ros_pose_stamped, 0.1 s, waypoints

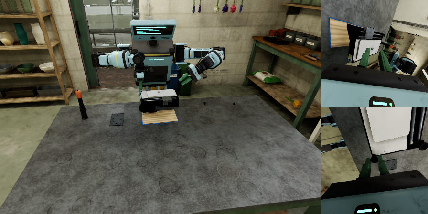R 475 -112 988, 1 0 -100, 100 4 1, 22. L 559 166 1056, 15 -82 -55, 7 -54 84, 27. Base. Camera 1695 -89 1593, -84 8 -54, 10 100 0
right_pose: {position: {x: 0.4747, y: -0.1122, z: 0.9883}, orientation: {x: 0.692, y: 0.722, z: 0.005, w: 0.002}}
right_gripper: {position: 0.0217}
left_pose: {position: {x: 0.5587, y: 0.1657, z: 1.0559}, orientation: {x: 0.877, y: 0.067, z: 0.050, w: 0.473}}
left_gripper: {position: 0.0267}
base: {forward: 0.0000, left: 0.0000, turn_left: 0.000}

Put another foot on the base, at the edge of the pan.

right_pose: {position: {x: 0.4747, y: -0.1122, z: 0.9744}, orientation: {x: 0.692, y: 0.722, z: 0.006, w: 0.002}}
right_gripper: {position: 0.0158}
left_pose: {position: {x: 0.5592, y: 0.1649, z: 1.0567}, orientation: {x: 0.877, y: 0.067, z: 0.049, w: 0.473}}
base: {forward: 0.0000, left: -0.0001, turn_left: 0.000}
